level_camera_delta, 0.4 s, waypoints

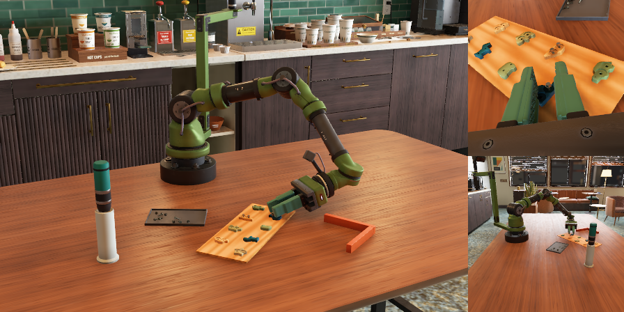R 101 573 1389, -89 31 -32, -34 0 94, 22. Camera 605, 0 30 95, 100 0 0

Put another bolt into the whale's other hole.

R499495500501501499500
